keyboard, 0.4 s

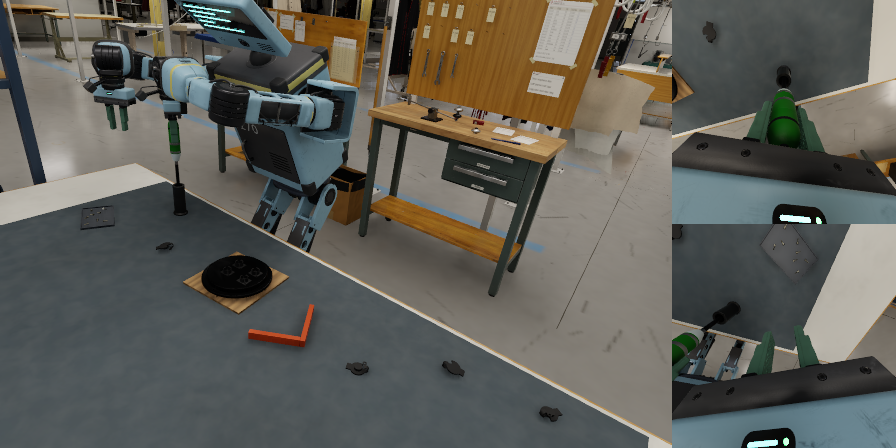R -664 422 1347, 0 100 0, -99 0 13, 29. L -480 433 1321, 0 100 0, -37 0 93, 33. Base. Camera 1466, 4 47 88, 100 -10 0

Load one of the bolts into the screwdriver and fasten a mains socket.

L> r33 w1 x33
